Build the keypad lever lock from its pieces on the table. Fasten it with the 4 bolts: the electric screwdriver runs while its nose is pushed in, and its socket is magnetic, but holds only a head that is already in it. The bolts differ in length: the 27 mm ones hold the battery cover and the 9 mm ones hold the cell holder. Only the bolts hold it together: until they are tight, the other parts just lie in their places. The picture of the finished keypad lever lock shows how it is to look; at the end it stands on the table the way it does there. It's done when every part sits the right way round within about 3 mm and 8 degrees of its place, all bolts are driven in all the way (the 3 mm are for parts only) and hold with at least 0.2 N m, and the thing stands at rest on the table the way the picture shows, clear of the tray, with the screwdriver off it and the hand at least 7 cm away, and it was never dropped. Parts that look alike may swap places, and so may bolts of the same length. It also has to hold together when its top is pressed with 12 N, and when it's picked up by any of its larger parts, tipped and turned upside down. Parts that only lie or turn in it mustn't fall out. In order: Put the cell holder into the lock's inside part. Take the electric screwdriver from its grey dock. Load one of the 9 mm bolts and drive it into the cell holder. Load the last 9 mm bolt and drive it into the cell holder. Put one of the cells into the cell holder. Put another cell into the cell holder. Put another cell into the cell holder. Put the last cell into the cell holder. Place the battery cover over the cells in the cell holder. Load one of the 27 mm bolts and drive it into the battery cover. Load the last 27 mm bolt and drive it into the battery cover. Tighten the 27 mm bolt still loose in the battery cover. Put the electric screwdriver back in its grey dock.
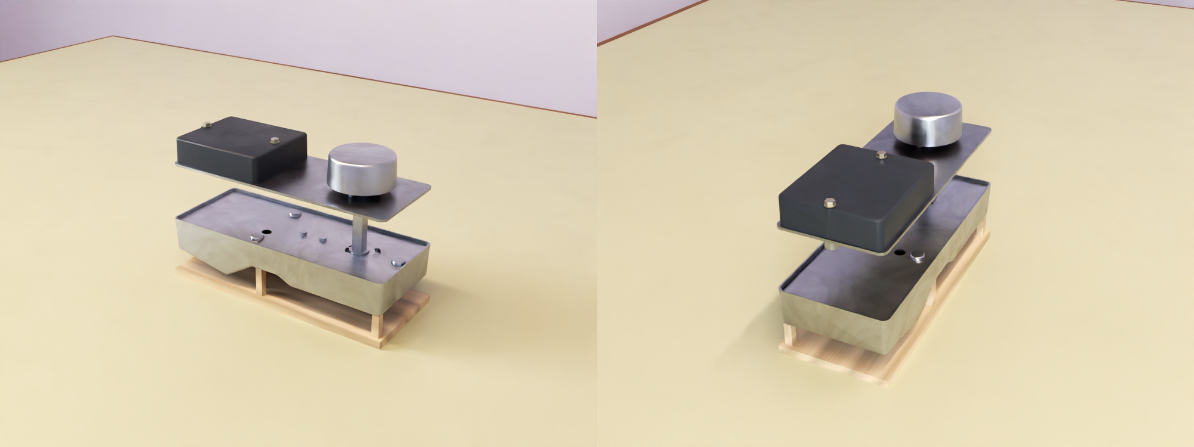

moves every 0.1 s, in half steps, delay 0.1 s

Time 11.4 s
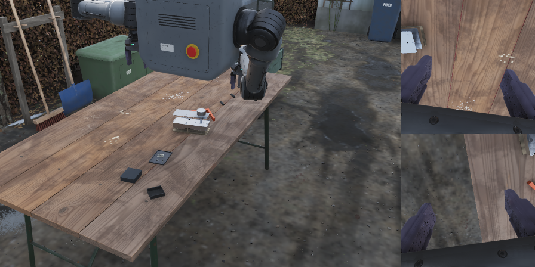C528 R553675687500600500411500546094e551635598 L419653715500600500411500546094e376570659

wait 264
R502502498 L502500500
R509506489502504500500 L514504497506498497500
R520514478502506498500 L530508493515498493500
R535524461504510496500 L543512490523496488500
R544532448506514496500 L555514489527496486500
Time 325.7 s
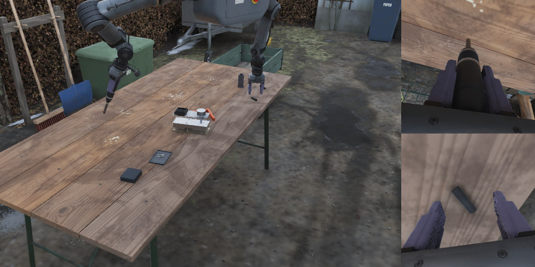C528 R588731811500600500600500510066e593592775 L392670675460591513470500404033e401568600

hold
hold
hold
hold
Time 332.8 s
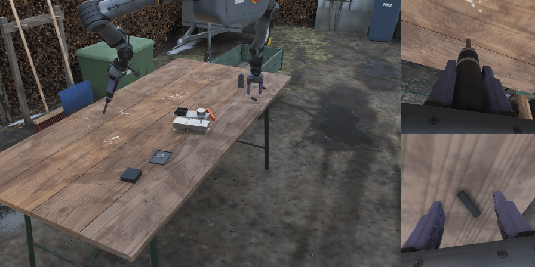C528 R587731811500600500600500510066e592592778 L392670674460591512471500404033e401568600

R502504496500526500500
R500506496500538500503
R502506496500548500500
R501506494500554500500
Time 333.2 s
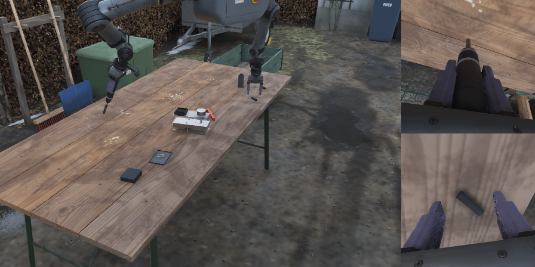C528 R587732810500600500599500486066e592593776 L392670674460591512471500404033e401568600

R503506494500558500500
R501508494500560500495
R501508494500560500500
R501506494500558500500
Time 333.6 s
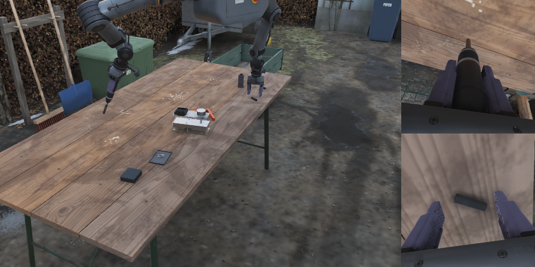C528 R588734809500600500583500445069e594596774 L392670674460591512471500404033e401568600

R501506494500552500505
R501506494500544500500
R500508496500534500500
R500512498500522500500
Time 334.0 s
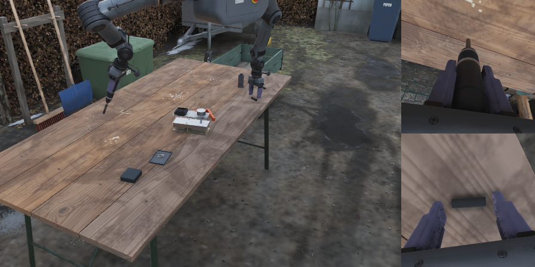C528 R588735807500600500557500418064e595598772 L392670674460591512471500404033e401568600

R498516498500512500500
R500516498
R500510498
R500504500
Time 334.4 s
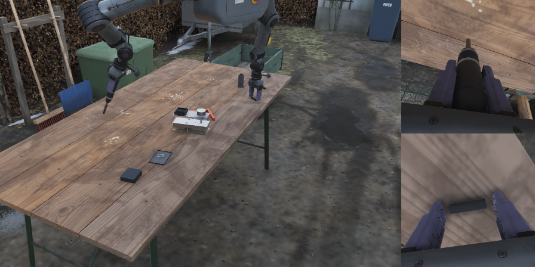C528 R588738807500600500550500414064e592602769 L392670674460591512471500404033e401568600

hold
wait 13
R500500500500500500460
R500500500500500500460
R500500500500500500460
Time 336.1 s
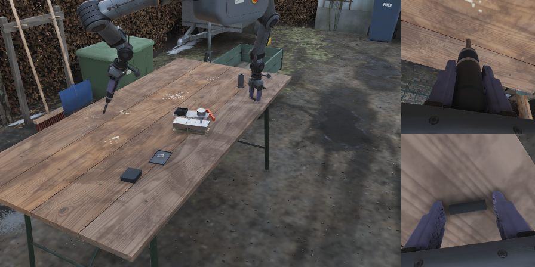C528 R588738807500600500551500414064e591602769 L392670674460591512471500404033e401568600

hold
R500500500500500500460
R500500500500500500490
R498500500500500500490
R498500500500500500490
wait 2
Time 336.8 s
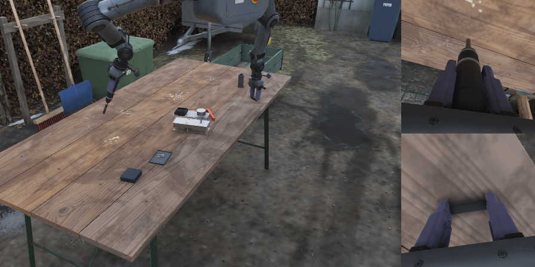C528 R588738807500600500551500414048e591602769 L392670674460591512471500404033e401568600

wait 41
R500494500
R500480500
R496464496498504500500
R483450485498512502500
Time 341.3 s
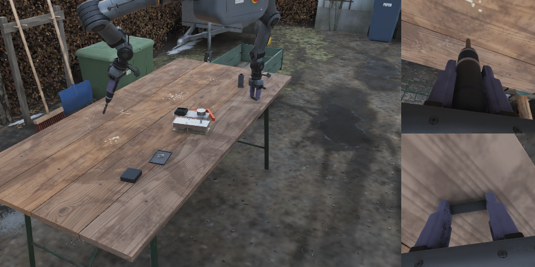C528 R588735807501600500550500414048e596597771 L392670674460591512471500404033e401568600

R461448471498522504500
R444458455498532504500e539460509
R431472446499540506500
R425480440501544506500
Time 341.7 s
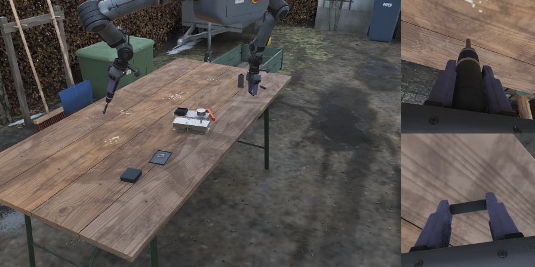C528 R581726801499600500536500407048e605590773 L392670674460591512471500404033e401568600

R428484436500544504500
R428482438500542504500
R426480438499542506500
R427480440499542506500
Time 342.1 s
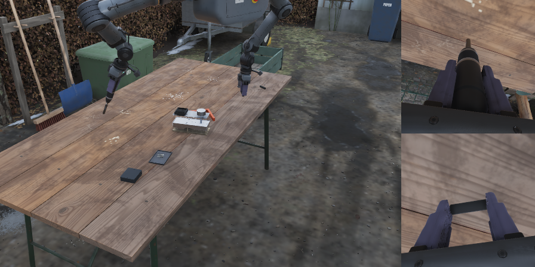C528 R565722787495600501504502400048e608589772 L392670674460591512471500404033e401568600

R427480442500544504500e494514495
R429482440500544504500
R428484438500542504500
R428484438500542504500
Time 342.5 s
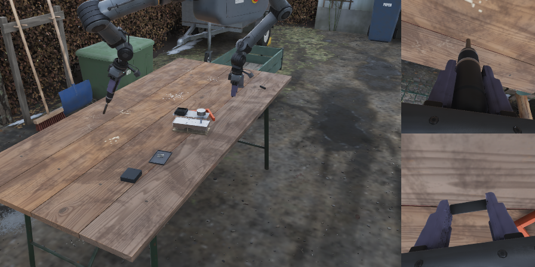C528 R549717774492600504471501404048e608592770 L392670674460591512471500404033e401568600

R428482438500542504500
R430484438500542502500
R430486438498540502500
R426486436498540502500e462546473
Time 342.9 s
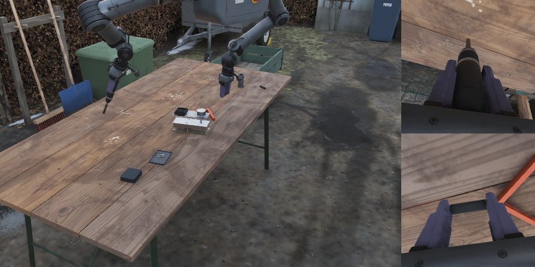C528 R534713761492599507442500419048e604600765 L392670674460591512471500404033e401568600

R430486436498538500500
R432484434498538498500
R434486431496538498500
R430486432496538498500
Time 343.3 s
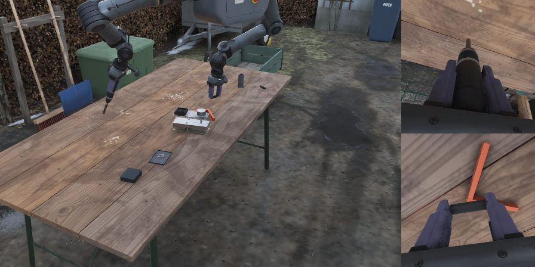C528 R518710746493600507420499440048e595610757 L392670674460591512471500404033e401568600

R430486432496538498500e442548437
R430486432498538498500
R430488434498538498500
R430488434496538498500
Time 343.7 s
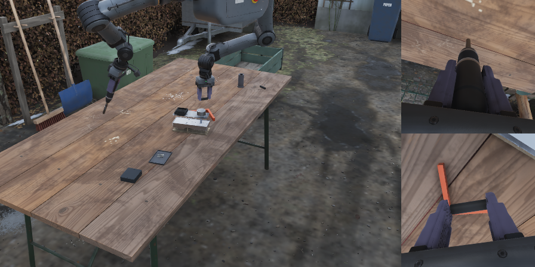C528 R503707731496600506406499465048e583621743 L392670674460591512471500404033e401568600

R430488434496538498500
R430488434498538498500
R432492434498538500500e438510457
R432496436496538500500
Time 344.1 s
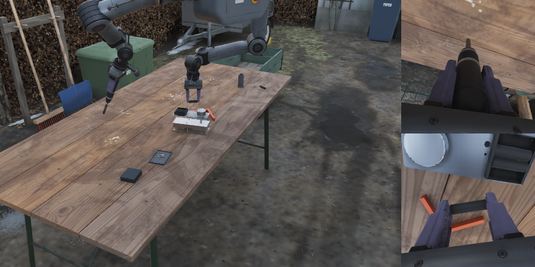C528 R488704717500600504400500494048e570627727 L392670674460591512471500404033e401568600

R437500441496534500500
R445504446496528500500
R461508461496520502500
R478514478498512502500
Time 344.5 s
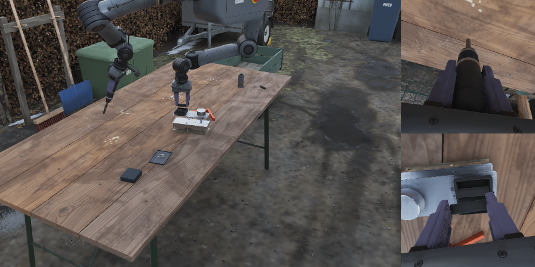C528 R474704703501600501402501520048e557628720 L392670674460591512471500404033e401568600

R491514493
hold
R500502500
hold
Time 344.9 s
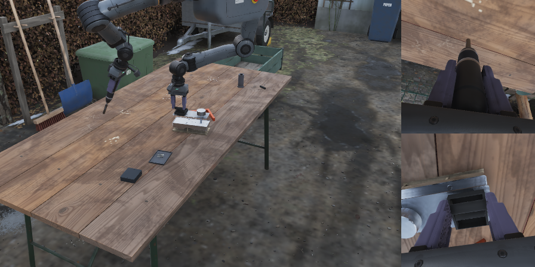C528 R471706701500600500403500525048e554627719 L392670674460591512471500404033e401568600

hold
hold
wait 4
R500500500498500498500
R502504502497500492500
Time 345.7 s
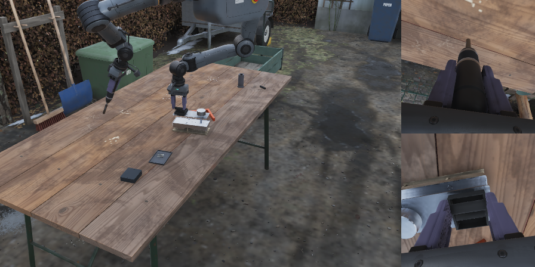C528 R472707701500600500403500525048e554627719 L392670674460591512471500404033e401568600

R502508500497500486500
R500508498494500482500
R500508498495500484500
R500508498
